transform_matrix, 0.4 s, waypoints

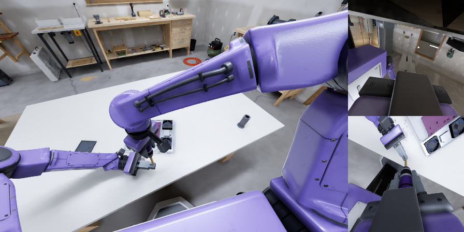R 326 33 260, 0 0 -100, 77 -64 0, 32. L 326 39 85, -33 -94 0, 94 -33 0, 2. Base. Camera 126 -17 654, 64 -15 -75, -22 -97 0
right matrix: 0.637 0.771 0.000 0.326 0.771 -0.637 0.001 0.033 0.001 -0.001 -1.000 0.260; gripper: 0.032
left matrix: -0.001 0.945 -0.327 0.326 -0.002 -0.327 -0.945 0.039 -1.000 -0.001 0.002 0.085; gripper: 0.002
base: 0.000 0.000 0.000

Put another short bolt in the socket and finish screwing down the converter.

right matrix: 0.636 0.771 0.000 0.325 0.771 -0.636 0.001 0.033 0.001 0.000 -1.000 0.261; gripper: 0.000
left matrix: -0.001 0.945 -0.327 0.330 -0.002 -0.327 -0.945 0.045 -1.000 0.000 0.002 0.098; gripper: 0.006
